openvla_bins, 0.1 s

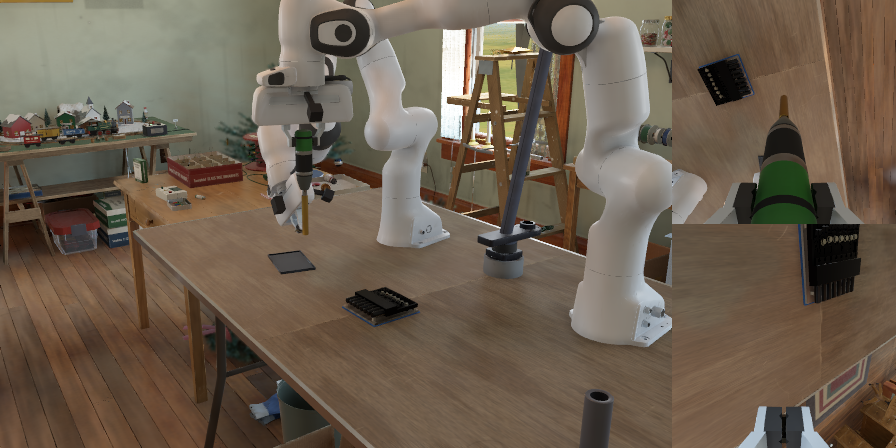R -85 6 1601, 28 93 -23, 33 -32 -89, 3. L -65 -170 1336, 1 96 29, -96 9 -27, 35. Camera 635, -2 -96 -30

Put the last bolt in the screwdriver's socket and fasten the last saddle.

129 128 116 111 105 133 0 128 128 128 128 128 128 0
